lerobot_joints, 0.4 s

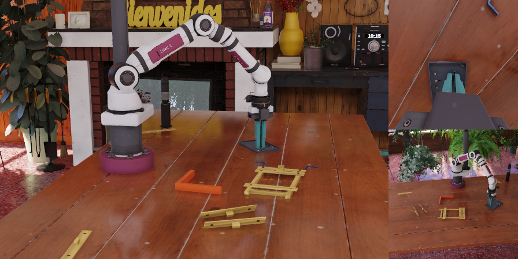R joints -34 55 81 -14 52 82, 401 267 19, 0 0 -100, -88 -47 0, 6. Camera 556 -1611 514, -20 95 -23, 98 20 -1
{"j1.pos": -33.6, "j2.pos": 54.6, "j3.pos": 80.6, "j4.pos": -13.7, "j5.pos": 51.8, "j6.pos": 81.7, "grip.pos": 8}

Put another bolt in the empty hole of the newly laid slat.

{"j1.pos": -35.2, "j2.pos": 53.3, "j3.pos": 80.6, "j4.pos": -14.2, "j5.pos": 53.4, "j6.pos": 82.8, "grip.pos": 6}
